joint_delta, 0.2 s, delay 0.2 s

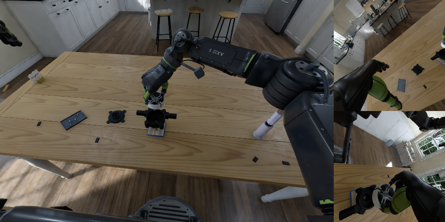R joints 94 8 -90 67 -51 72 95, 471 99 227, 15 17 -97, -69 72 2, 40, tips 15 8 125, 15 81 126, 6 44 65, -10 43 58, -21 41 53. L joints 8 99 36 103 99 -94 18, 365 445 446, 0 0 -100, -100 0 0, 96, tips 15 12 123, 21 -106 124, 4 -106 125, -13 -107 122, -28 -104 102. Torso joints 393. Base. Head 6 50. Camera 99 11 598, 64 6 -76, 10 -99 0

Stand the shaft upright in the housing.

R500548501537502509492485t500507500i500494500m500500500r500500500l499500501 B499527500
